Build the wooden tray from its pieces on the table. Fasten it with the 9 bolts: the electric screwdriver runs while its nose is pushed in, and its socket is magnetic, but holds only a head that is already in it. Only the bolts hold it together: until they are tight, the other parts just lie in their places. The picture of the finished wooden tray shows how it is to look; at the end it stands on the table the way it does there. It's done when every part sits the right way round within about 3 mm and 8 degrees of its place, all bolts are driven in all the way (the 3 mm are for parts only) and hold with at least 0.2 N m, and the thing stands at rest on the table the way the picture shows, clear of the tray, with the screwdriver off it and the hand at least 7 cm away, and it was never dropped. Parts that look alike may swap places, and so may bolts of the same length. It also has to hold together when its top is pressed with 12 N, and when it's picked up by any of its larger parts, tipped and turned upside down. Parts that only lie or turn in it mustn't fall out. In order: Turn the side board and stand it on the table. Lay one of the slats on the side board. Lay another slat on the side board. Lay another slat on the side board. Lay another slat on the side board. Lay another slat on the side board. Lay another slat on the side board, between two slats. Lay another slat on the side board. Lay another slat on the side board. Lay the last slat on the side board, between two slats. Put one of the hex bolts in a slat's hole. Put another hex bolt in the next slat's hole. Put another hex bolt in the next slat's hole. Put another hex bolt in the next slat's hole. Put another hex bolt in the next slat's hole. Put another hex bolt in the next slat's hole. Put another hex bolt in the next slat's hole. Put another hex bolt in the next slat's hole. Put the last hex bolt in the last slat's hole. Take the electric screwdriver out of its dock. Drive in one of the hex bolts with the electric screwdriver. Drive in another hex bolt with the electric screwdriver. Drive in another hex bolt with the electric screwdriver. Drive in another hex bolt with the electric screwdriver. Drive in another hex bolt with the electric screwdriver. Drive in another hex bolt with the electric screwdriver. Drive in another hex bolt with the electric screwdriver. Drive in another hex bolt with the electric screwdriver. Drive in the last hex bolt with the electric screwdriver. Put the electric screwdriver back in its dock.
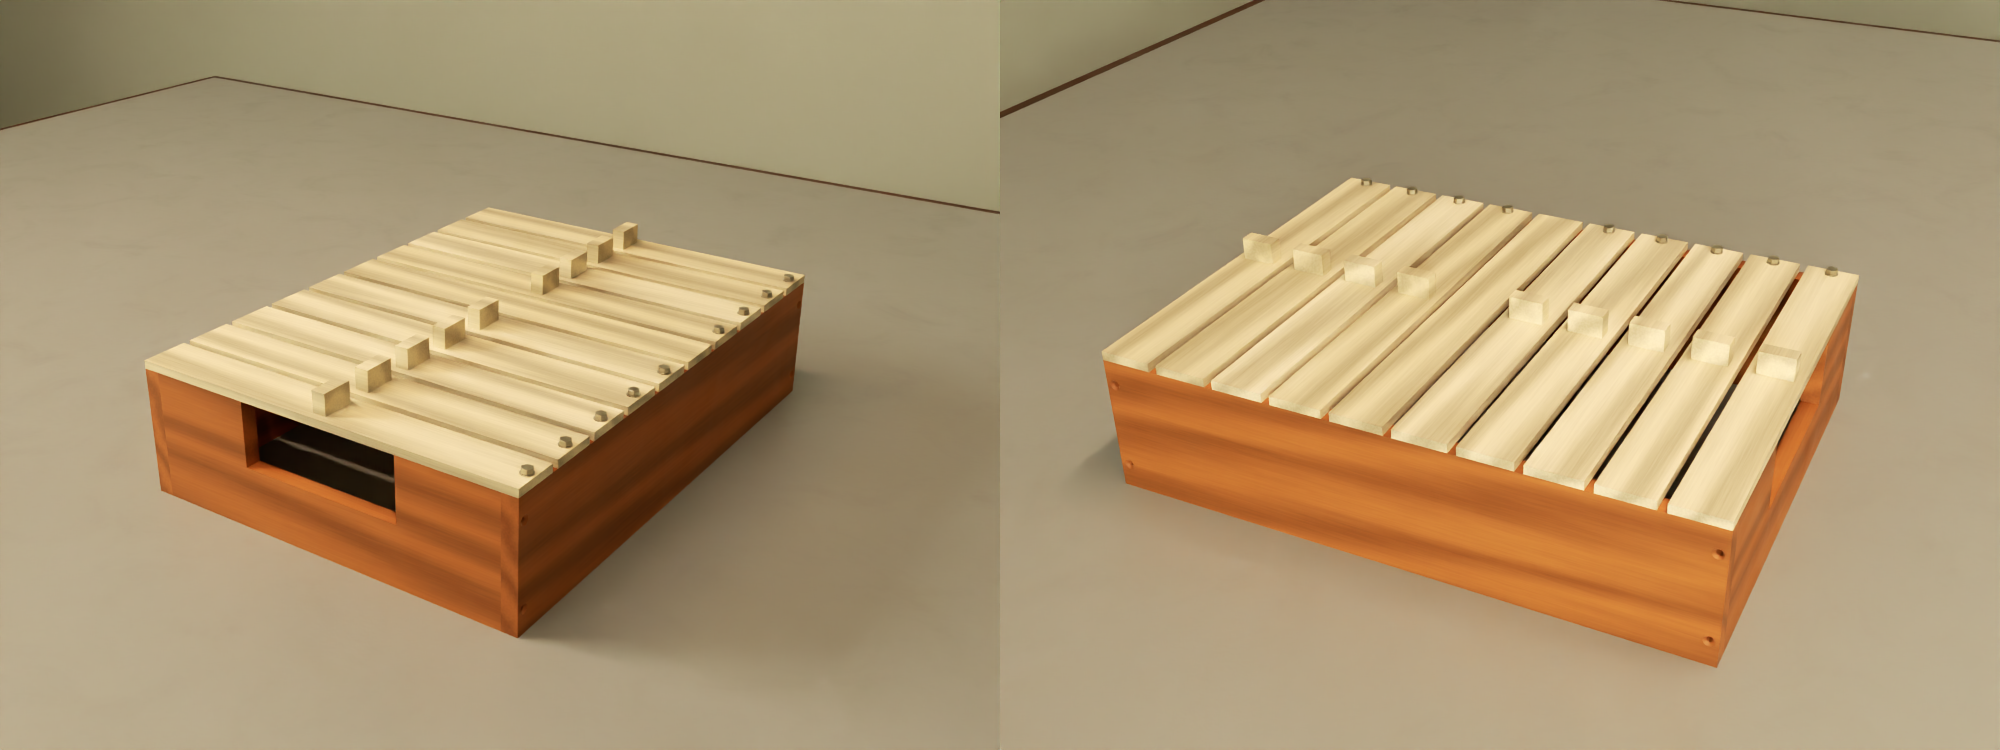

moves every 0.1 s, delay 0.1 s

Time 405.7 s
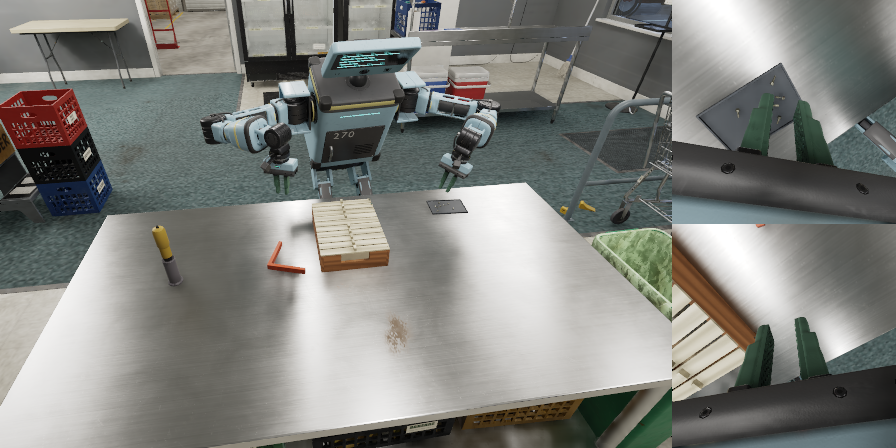C537 R452693547499600499403499524022e389650589 L612709575482598499418486555021e659656643

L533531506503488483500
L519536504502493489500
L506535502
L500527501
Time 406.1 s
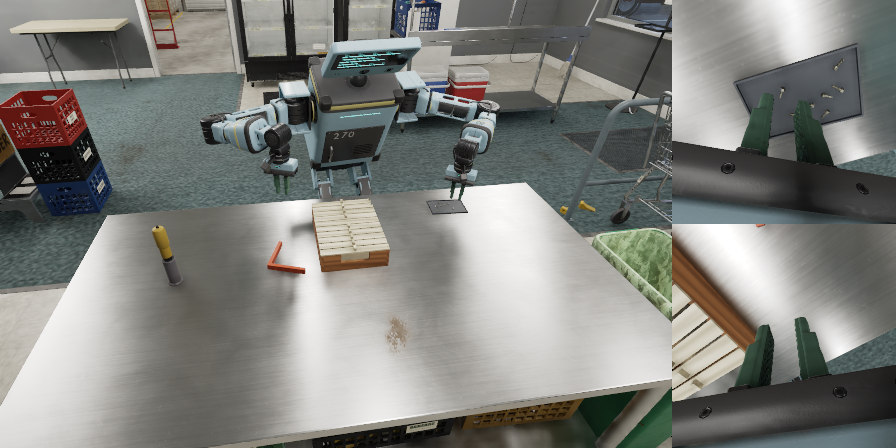C537 R452693546499600499403499524022e389650589 L621724577499600501410499544021e659660644

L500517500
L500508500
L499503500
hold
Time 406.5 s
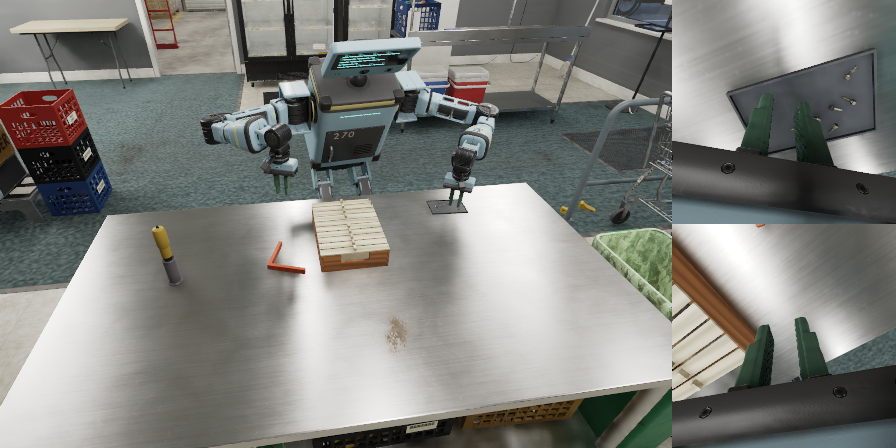C537 R452693547499600499403499524022e389650589 L621728577499600500410499544021e658661644

hold
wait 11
L500499500500499500506
L499497500e501495499
L497492501500498500514
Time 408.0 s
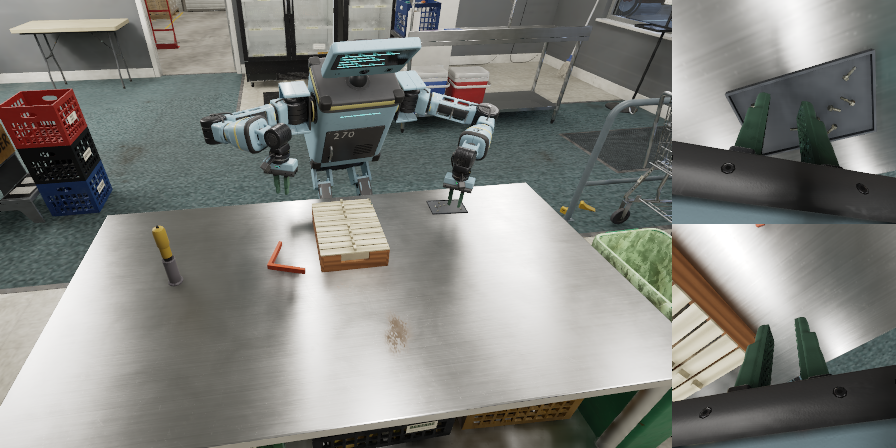C537 R452693547499600499403499524022e389651589 L621728577499600500410499544027e658660643

L496487501500497500500
L496482501500496500519
L496480501500496500500
L495478500500495500524
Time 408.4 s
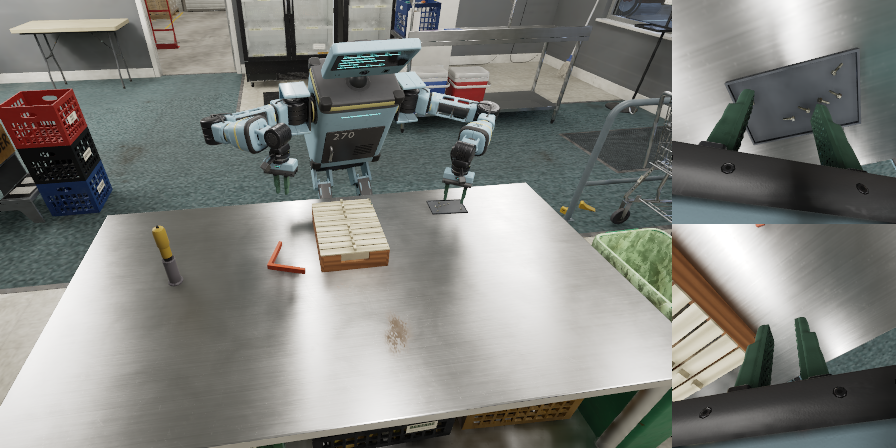C537 R452693547499600499403499524022e389651589 L619720578499600500408499539060e659658644

L494478499500495500500
L493479499500495500525
L493481500500495500500
L494489501501496500517
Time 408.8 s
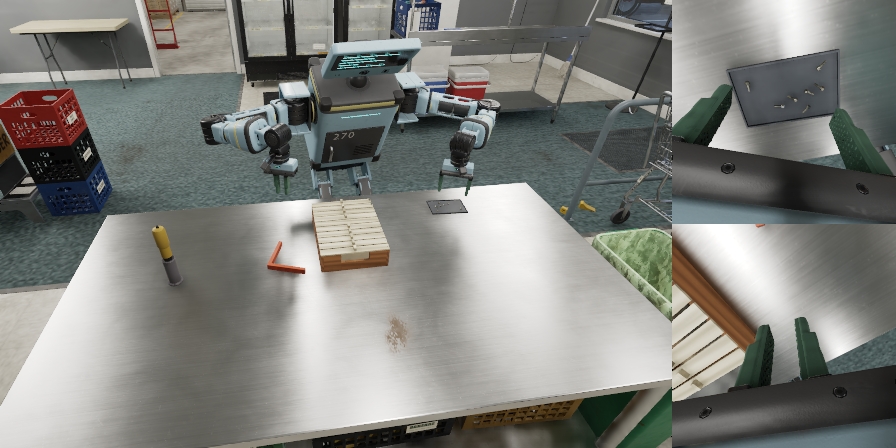C537 R452693547499600499403499524022e389651589 L616711578499600500405499531099e659655642

L495501501500497500500
L497509500500497500500
L499511500
L500509500
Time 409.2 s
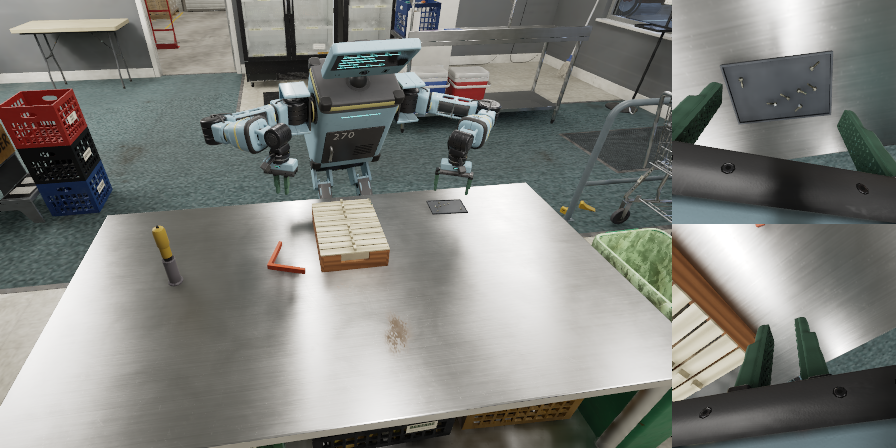C537 R452693547499600499403499524022e389651589 L615713578499600500404499527110e658656641

hold
hold
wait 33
L500500500500500500495
L502502500
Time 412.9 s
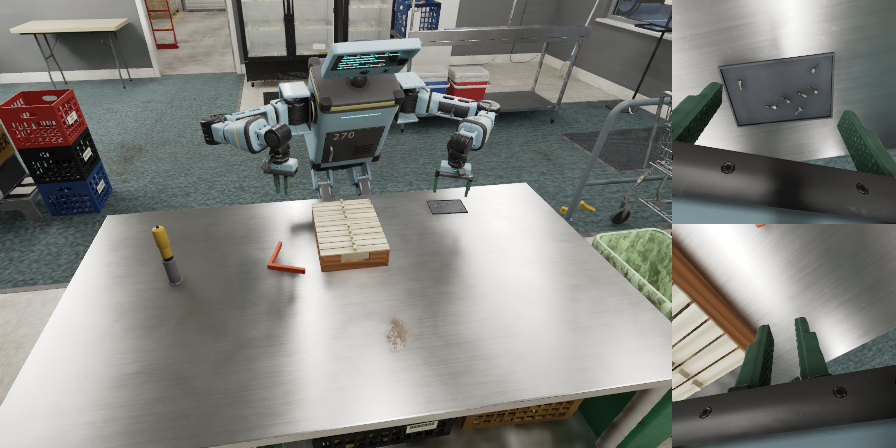C537 R452693547499600499403499524022e389651589 L615714578499600500404499527110e658657642

L504504500500499500478
L507507500500497500500
L511510499500495500475
L514513499500494500500
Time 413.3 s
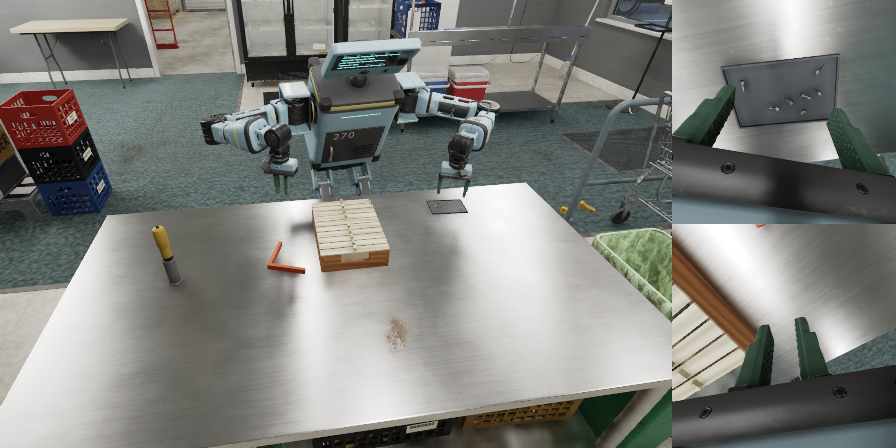C537 R452693547499600499403499524022e389651589 L617717578499600500403499524081e659658643

L516515499500493500470
L517516499500493500500
L516516499500493500475
L515514499500493499500
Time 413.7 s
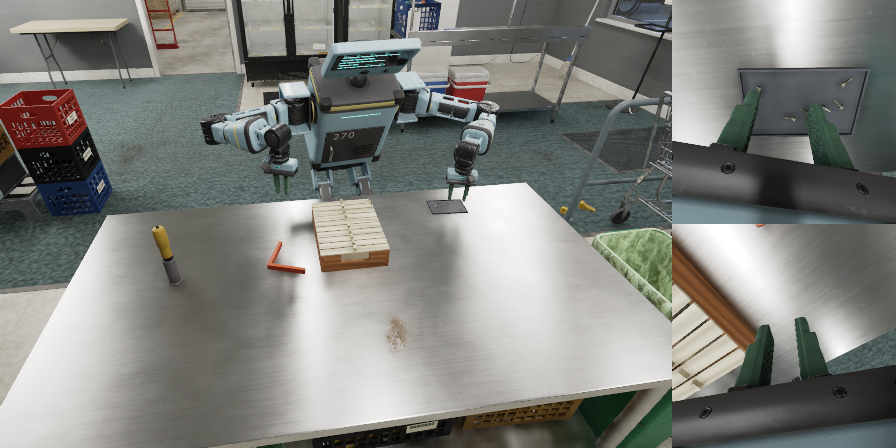C537 R452693547499600499403499524022e389651589 L624723577499600500401499514037e659660646

L513512499500495499492e501500503
L509509499500496500500
L506505499
L503502499500499500500
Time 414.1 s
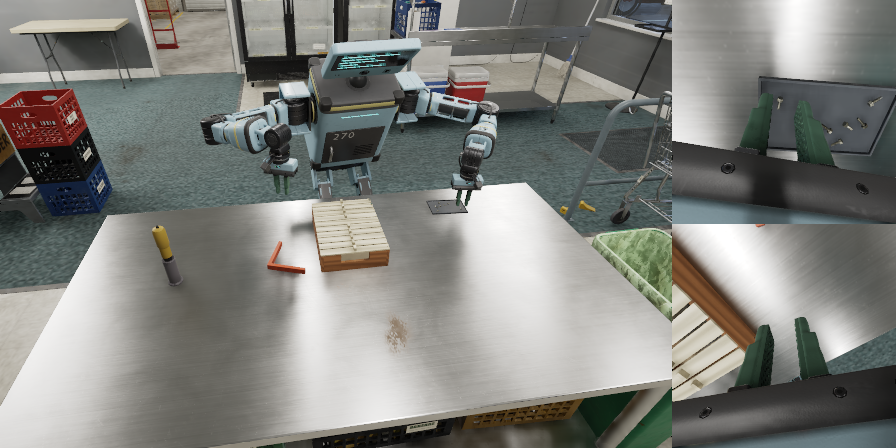C537 R452693547499600499403499524022e389651589 L629728577500600501400499507022e659660646

hold
hold
hold
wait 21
L500502500500500500496
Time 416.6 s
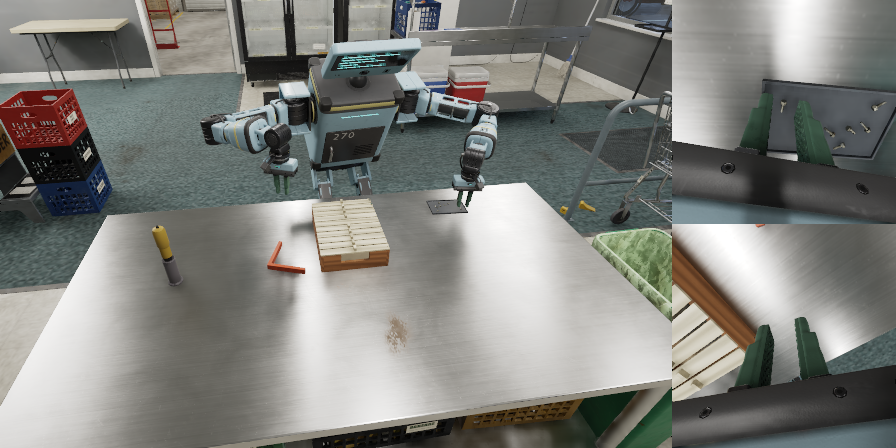C537 R452693547499600499403499524022e389651589 L630728576500600501400500506022e659660646

L500504501500499500500
L500505501500498500494
L500505500
L500505499499499500496
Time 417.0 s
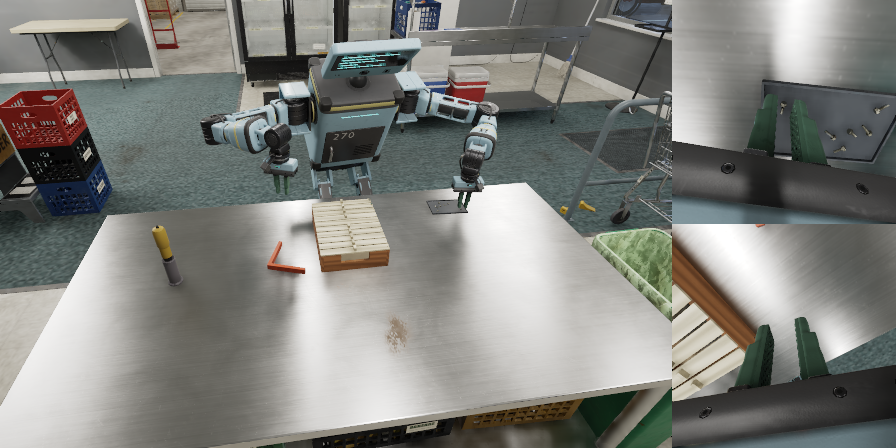C537 R452693547499600499403499524022e389651589 L630730577500600501400500504014e659661646

L500506500499498500500
L500506501
L499505500
L499504500
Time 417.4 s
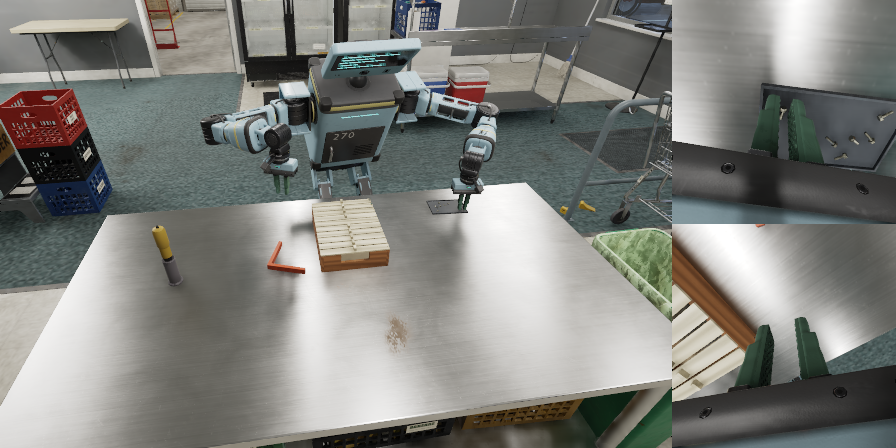C537 R452693547499600499403499524022e389651589 L630733577500600500400500502010e659662646

L500504500
L501505500
L500505500
L500503500
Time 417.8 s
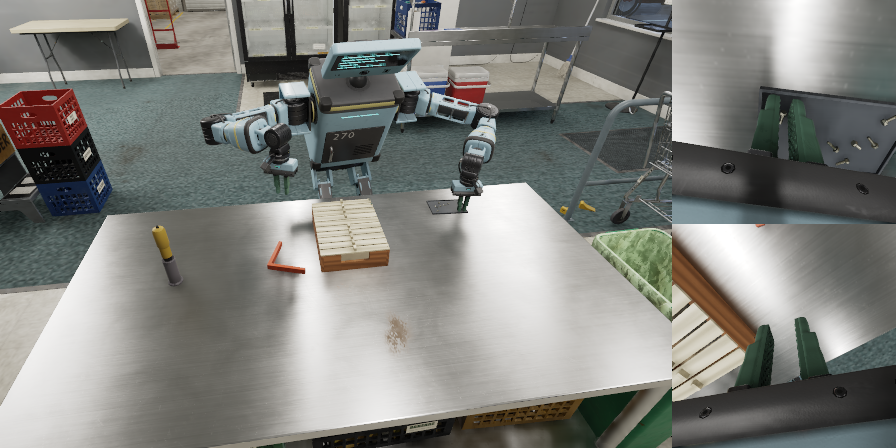C537 R452693547499600499403499524022e389651589 L630734577500600500400500502010e659662646

L500500500
hold
hold
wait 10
L500500500500500500490
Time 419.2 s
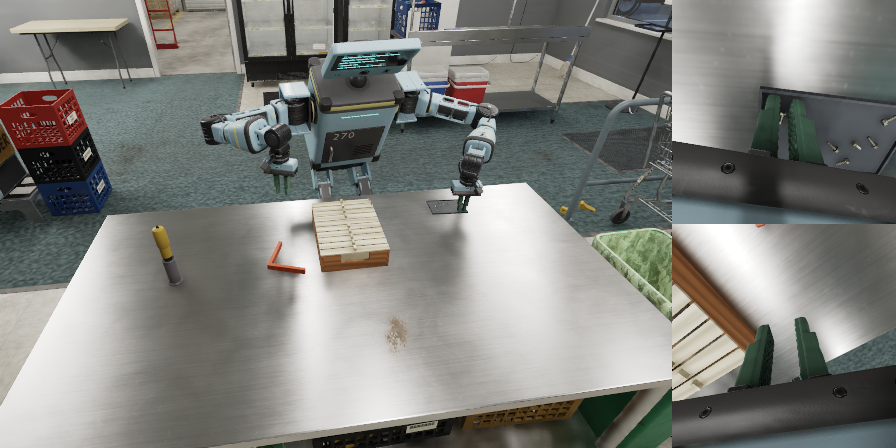C537 R452693547499600499403499524022e389651589 L630734577500600500400500503010e659662646

hold
hold
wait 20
L500498500
L500493500
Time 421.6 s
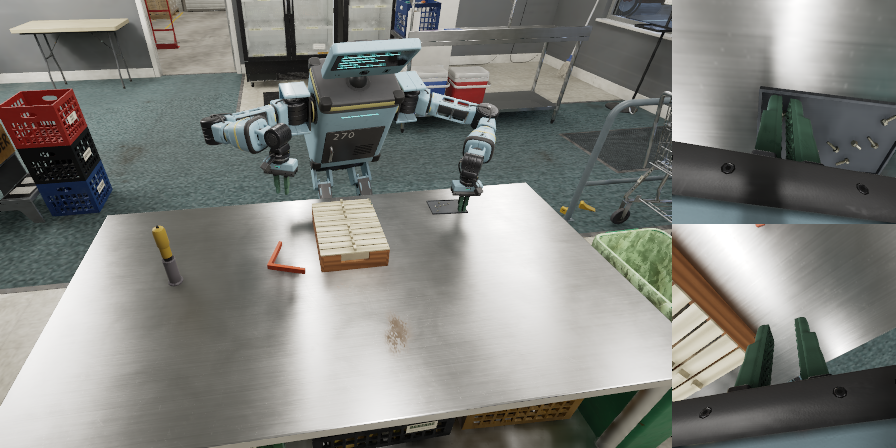C537 R452693547499600499403499524022e389651589 L630734577500600500400500503006e659662646

L500483499
L499472500
L495463499500502502500
L489456498500505505500
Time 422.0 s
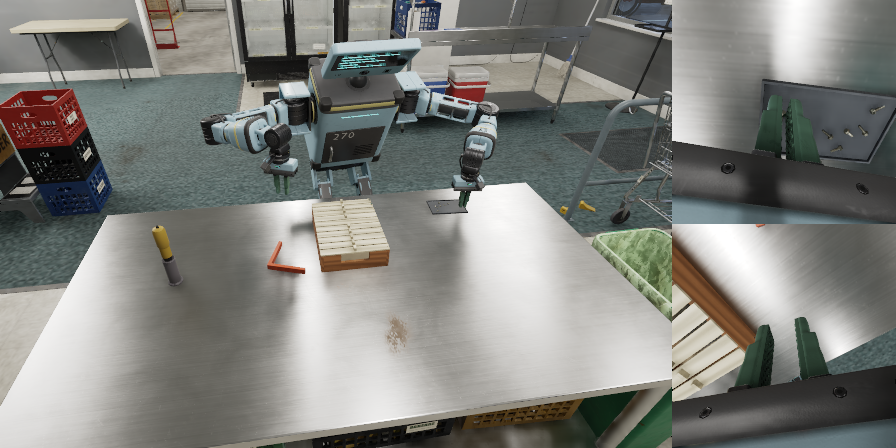C537 R452693546499600499403499524022e389651589 L629725577499600499400499503006e660659647

L478459495498509509500
L464470490495514514500
L453481487492519519500e498499492
L448490486490521521500
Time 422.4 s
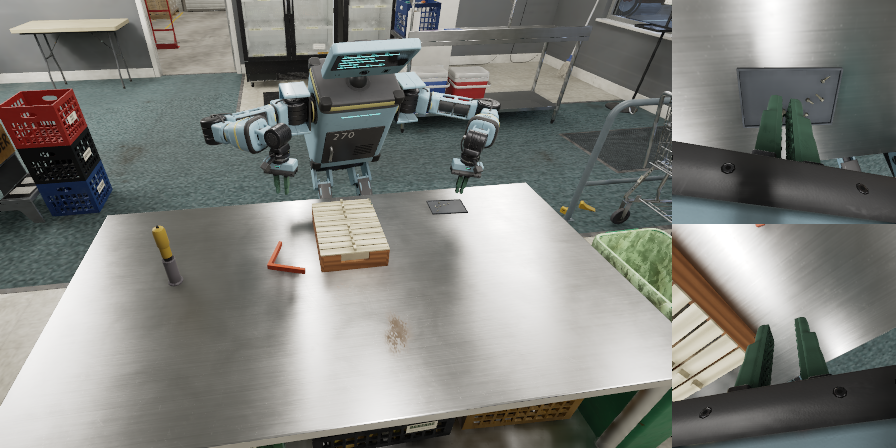C537 R452693547499600499403499524022e389651589 L617709573482598496404483521006e659656645

L446494485488521521500
L445495485486520522500
L445494485484519521500
L445494486482518521500
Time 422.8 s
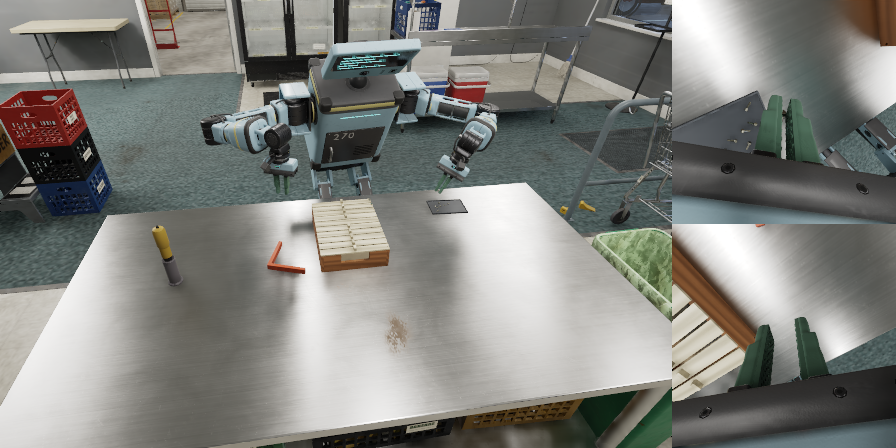C537 R452693547499600499403499524022e389651589 L593706567450586489424463554006e657662640

L444493486480517520500e491520489
L446492485479516520500
L447492485478514520500
L448493485477512519500
